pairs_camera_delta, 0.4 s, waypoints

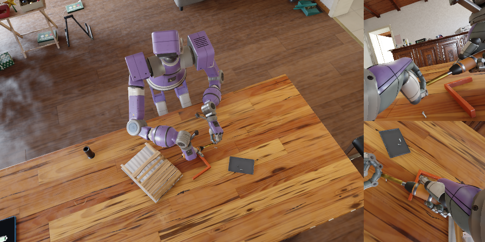R 53 179 1730, -5 -2 100, 39 92 4, 0, tips 66 96 79, 21 31 75, 5 28 62, -11 27 53. L 194 139 1738, -3 95 30, -48 -27 83, 0, tips 17 -42 105, 19 -50 107, 7 -45 63, -10 -43 56. Base. Camera 2397, -7 -53 -84

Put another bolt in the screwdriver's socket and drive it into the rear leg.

R: position x=+3 y=-2 z=+0 rotation rx=-0.2 ry=-0.3 rz=-0.4 thumb thumb_x=-1 thumb_y=+0 thumb_z=+1 index index_x=+0 index_y=+0 index_z=-6 middle middle_x=+1 middle_y=+2 middle_z=-3 ring ring_x=+0 ring_y=+3 ring_z=-3 | L: position x=+4 y=-2 z=+4 rotation rx=-0.1 ry=+0.0 rz=+0.2 grip=+1 thumb thumb_x=+1 thumb_y=-4 thumb_z=-2 index index_x=+1 index_y=+6 index_z=-3 middle middle_x=+0 middle_y=+1 middle_z=+0 ring ring_x=+0 ring_y=+0 ring_z=+0 | base forward=+0 left=+0 turn_left=+0.0
